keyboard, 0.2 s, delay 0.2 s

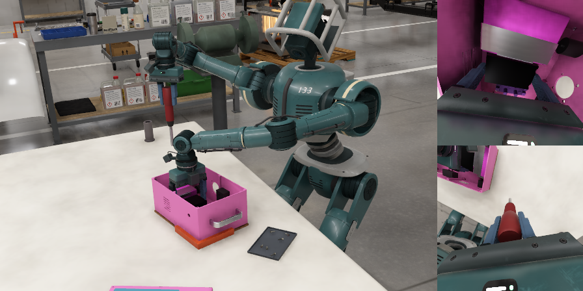R -198 506 1679, 0 100 -2, -94 0 35, 34. L -132 775 1444, 0 100 0, 81 0 59, 97. Base. Camera 833, -2 38 93, 100 5 0

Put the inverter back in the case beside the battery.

R> x34 L> f3 z13
